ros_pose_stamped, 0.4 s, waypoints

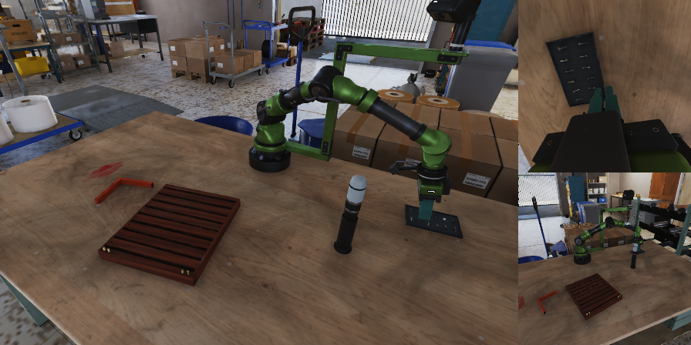R 111 562 58, -2 17 -98, 99 13 0, 8. Camera 871 459 586, -72 -42 -54, -51 86 1
pose: {position: {x: 0.1110, y: 0.5616, z: 0.0582}, orientation: {x: -0.658, y: -0.748, z: -0.058, w: 0.065}}
gripper: {position: 0.0083}

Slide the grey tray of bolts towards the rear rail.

pose: {position: {x: 0.1082, y: 0.5626, z: 0.0174}, orientation: {x: -0.655, y: -0.751, z: -0.057, w: 0.065}}
gripper: {position: 0.0092}
